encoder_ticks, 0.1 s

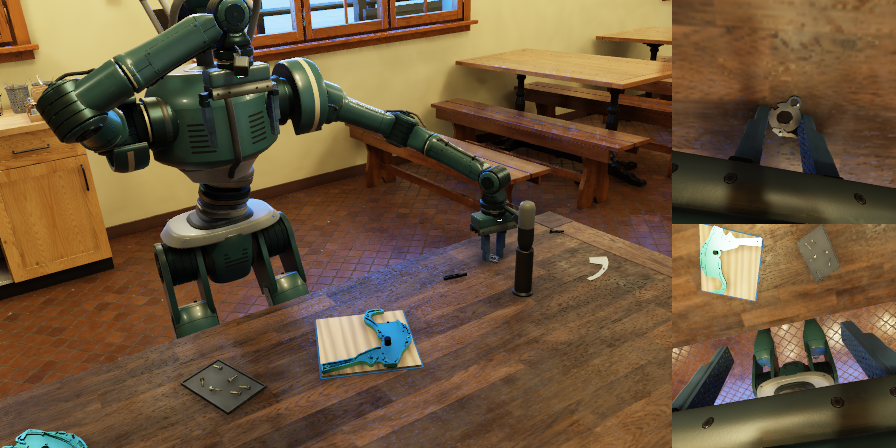R joints 109 20 -69 101 -65 112 -91, 349 -45 470, 0 0 -100, 0 -100 0, 110. L joints -10 64 0 73 68 -72 -26, 315 601 12, 1 0 -100, -17 -99 0, 31. Torso joints 439. Base. Camera 1375 -409 740, -81 43 -39, 49 87 -7
3288,2279,1265,3202,1305,3324,1018,110,1929,2775,2049,2879,2825,1227,1756,31,439,0,0,2048

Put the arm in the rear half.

3288,2278,1264,3201,1305,3324,1018,110,1927,2775,2050,2880,2824,1228,1757,0,439,0,0,2048
